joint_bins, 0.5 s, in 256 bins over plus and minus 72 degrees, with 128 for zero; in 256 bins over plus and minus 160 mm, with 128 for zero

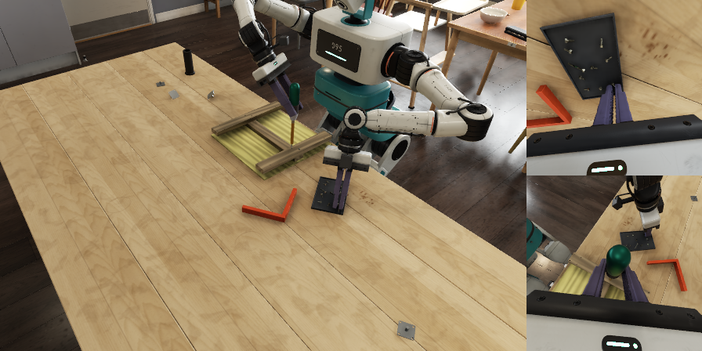R joints 120 14 -110 83 -27 61 120, 419 101 198, -22 57 -79, 93 36 0, 32. L joints 86 70 -91 120 -117 85 -93, 467 367 19, 33 23 -91, -58 82 0, 6. Torso joints 217. Base. Camera 1138 889 839, -46 -61 -65, -80 60 -1

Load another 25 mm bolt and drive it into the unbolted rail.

128 129 128 130 128 127 128 0 129 125 131 114 146 130 115 16 128 128 128 128
